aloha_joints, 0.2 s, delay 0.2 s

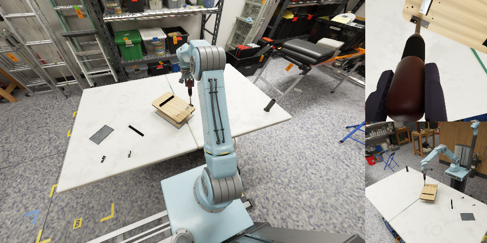R joints 10 42 2 72 -30 81 -2, 656 -105 290, -5 -8 -100, 44 89 -9, 34. Torso joints 551. Base. Camera 11 159 773, 59 -21 -78, -34 -94 0
[0.169, 0.734, 0.039, 1.256, -0.522, 1.412, -0.035, 0.47, 0.551, 0.000, 0.000, 0.000]

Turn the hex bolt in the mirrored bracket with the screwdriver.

[0.169, 0.733, 0.038, 1.260, -0.521, 1.405, -0.032, 0.35, 0.551, 0.000, 0.000, 0.000]
